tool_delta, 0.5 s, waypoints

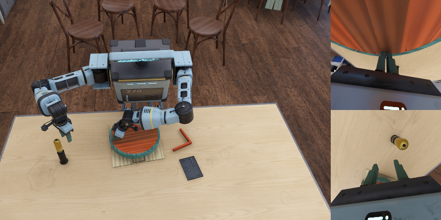R -492 1248 1008, 0 100 1, -77 -1 64, 44. L -272 1402 1131, -48 88 4, -8 -1 -100, 6. Base. Camera 1495, 2 71 70, 100 -3 0

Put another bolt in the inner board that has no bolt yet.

R500500500501499501500 L501502502500500500494 B500500500
